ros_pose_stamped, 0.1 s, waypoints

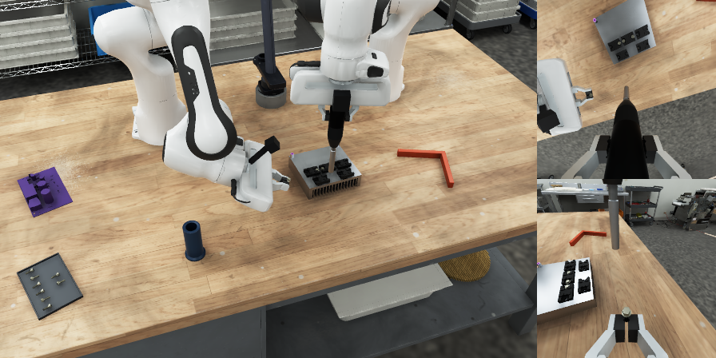R 510 -136 124, 28 88 -38, 96 -29 4, 3. L 524 -24 301, 0 0 -100, 34 94 0, 34. Camera 1307 -427 917, -70 22 -68, 30 95 0
right_pose: {position: {x: 0.5105, y: -0.1358, z: 0.1240}, orientation: {x: -0.659, y: -0.505, z: -0.458, w: 0.319}}
right_gripper: {position: 0.0032}
left_pose: {position: {x: 0.5240, y: -0.0236, z: 0.3013}, orientation: {x: 0.175, y: 0.985, z: 0.001, w: 0.000}}
left_gripper: {position: 0.0335}

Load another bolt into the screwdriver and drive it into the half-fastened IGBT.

right_pose: {position: {x: 0.5158, y: -0.0535, z: 0.1140}, orientation: {x: -0.611, y: -0.447, z: -0.530, w: 0.383}}
right_gripper: {position: 0.0055}
left_pose: {position: {x: 0.5243, y: -0.0229, z: 0.3029}, orientation: {x: 0.174, y: 0.985, z: -0.001, w: 0.001}}
left_gripper: {position: 0.0000}
